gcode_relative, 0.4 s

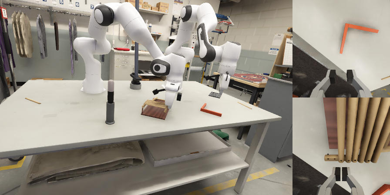R 580 22 76, 0 0 -100, -80 60 0, 3. L 596 353 164, -1 0 -100, -75 67 0, 22. Camera 1292 -425 406, -87 36 -33, 35 93 10

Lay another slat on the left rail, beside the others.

T1 G91 G1 X2.2 Y-25.2 Z31.2 A0.0 B0.0 C0.0 S6.4
T2 G91 G1 X-6.1 Y87.1 Z-17.8 A-0.1 B0.0 C-11.8 S21.7
